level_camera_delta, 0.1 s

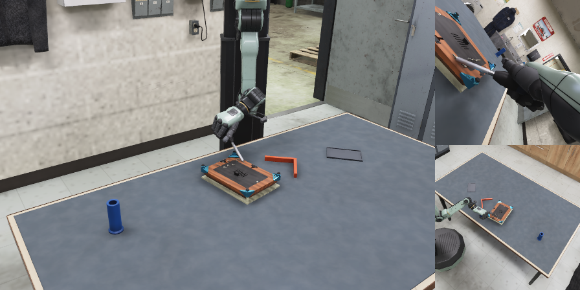R 4 762 1566, -49 86 -12, -54 -41 -74, 0, tips 79 116 94, 28 41 93, 7 36 75, -15 36 69. Base. Camera 836, 0 44 90, 100 -1 0

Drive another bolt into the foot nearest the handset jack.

R504500494500500500500t500499502i501502491m500504494r500504495 B500500500
